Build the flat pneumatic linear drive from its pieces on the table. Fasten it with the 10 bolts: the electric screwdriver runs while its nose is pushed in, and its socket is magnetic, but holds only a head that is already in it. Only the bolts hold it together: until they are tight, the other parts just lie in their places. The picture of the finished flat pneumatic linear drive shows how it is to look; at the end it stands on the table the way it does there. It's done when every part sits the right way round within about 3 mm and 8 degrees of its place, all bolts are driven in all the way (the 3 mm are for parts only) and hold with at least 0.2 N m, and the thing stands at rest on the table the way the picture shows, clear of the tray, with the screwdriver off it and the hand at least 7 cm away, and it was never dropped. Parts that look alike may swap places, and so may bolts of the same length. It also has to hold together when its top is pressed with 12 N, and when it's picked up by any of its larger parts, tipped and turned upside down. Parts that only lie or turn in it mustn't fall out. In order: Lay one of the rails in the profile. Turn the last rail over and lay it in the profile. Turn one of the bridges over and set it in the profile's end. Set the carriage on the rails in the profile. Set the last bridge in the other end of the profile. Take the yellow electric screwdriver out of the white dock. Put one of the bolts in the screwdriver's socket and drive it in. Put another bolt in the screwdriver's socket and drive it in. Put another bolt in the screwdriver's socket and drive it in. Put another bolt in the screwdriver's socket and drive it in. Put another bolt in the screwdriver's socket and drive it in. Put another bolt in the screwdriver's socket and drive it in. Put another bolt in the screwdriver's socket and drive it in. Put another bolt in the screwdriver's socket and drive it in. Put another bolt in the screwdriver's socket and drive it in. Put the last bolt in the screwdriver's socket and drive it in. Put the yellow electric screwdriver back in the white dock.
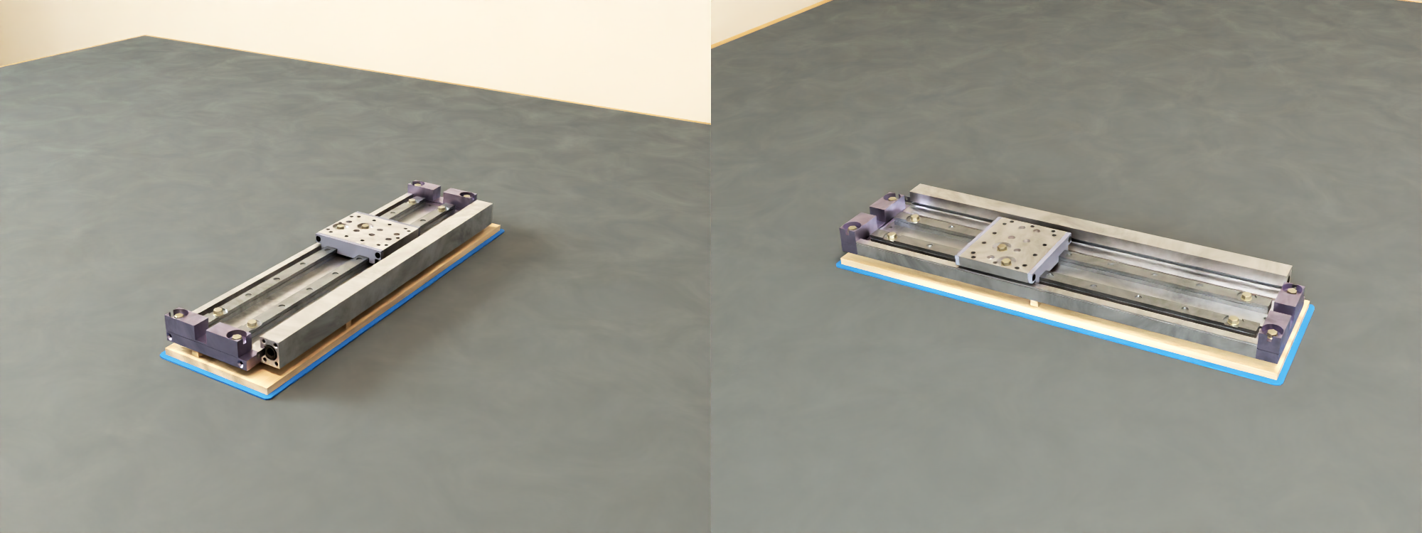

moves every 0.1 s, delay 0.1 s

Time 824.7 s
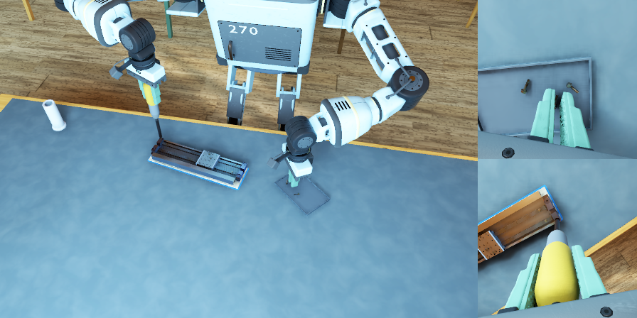C550 R430700477500600501419500559034e373641528 L536748434500600499469500595008e607677461

R502499501 L500505500
R501499502 L500504500
R499499502
R498499501 L500501500500499500492
R499500500
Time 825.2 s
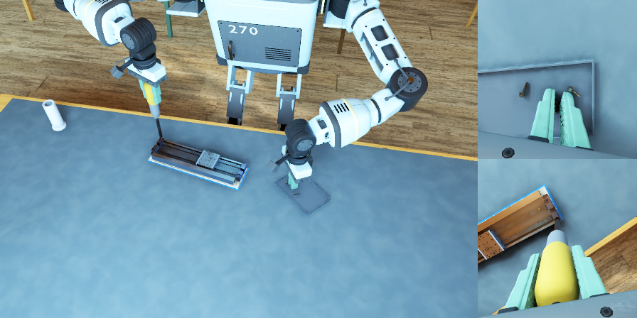C550 R431700477500600500419500559034e373641528 L536750434500600500469500595008e607677461

R499500499 L500501500500500500500
R500500498
R501499498
R502499499
R502499500
